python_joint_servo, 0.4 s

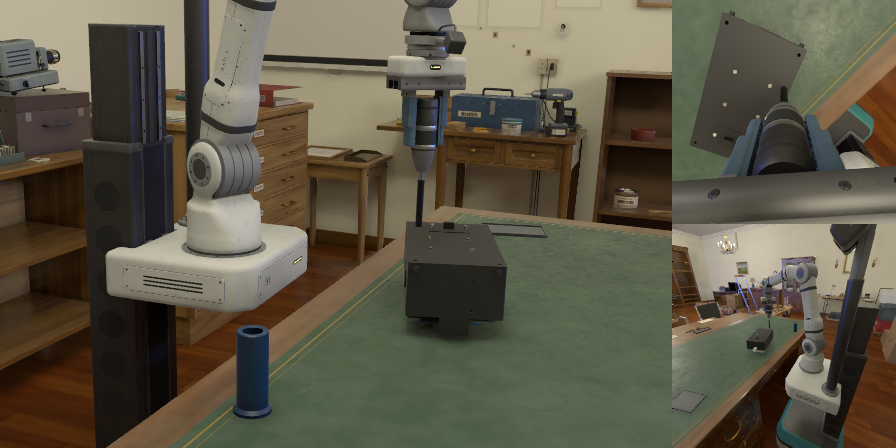R joints 24 9 95 0 75 23, 492 -189 297, 0 0 -100, -73 -68 0, 38. Torso joints 380. Base. Camera 771 -1409 461, -31 92 -24, 94 33 3
arm.servo_j([0.412, 0.164, 1.664, -0.006, 1.309, 0.405])
arm.gripper.move(0.038)
torso.move(0.380)
base.move(0.000, 0.000, 0.000)

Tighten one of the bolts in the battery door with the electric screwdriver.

arm.servo_j([0.208, 0.153, 1.671, -0.001, 1.311, 0.412])
arm.gripper.move(0.028)
